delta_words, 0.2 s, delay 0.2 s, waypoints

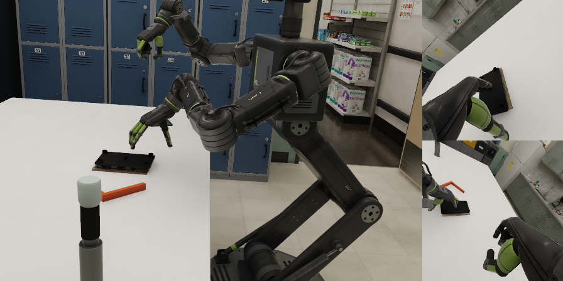R -209 214 1522, 0 100 0, -74 0 -67, 15, tips 17 26 106, 17 68 107, 7 43 74, -10 41 66, -21 40 59. L -161 440 1255, 0 100 -1, 98 0 21, 96, tips 15 12 123, 21 -105 124, 4 -106 125, -13 -107 122, -28 -104 102. Base. Camera 507, 2 31 95, 100 -7 0

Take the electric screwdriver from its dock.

R left 1 down 4 away 8 tipaway 0 close 3t500503500i500497500m500500499r500500500l499500499 L up 3 near 10 tipaway 0t501499501i500500500m500500500r500500500l500500500 B500499501
